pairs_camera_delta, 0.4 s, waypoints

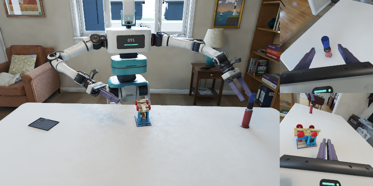R -130 43 1078, 85 49 -19, -32 21 -92, 6. L 604 17 1086, 47 86 -20, -75 27 -60, 90. Base. Camera 642, 0 -91 -40

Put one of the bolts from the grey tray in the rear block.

R: position x=+72 y=-12 z=-2 rotation rx=+3.6 ry=+8.8 rz=-12.3 grip=-6 | L: position x=+0 y=+0 z=+0 | base forward=+0 left=+0 turn_left=+0.0
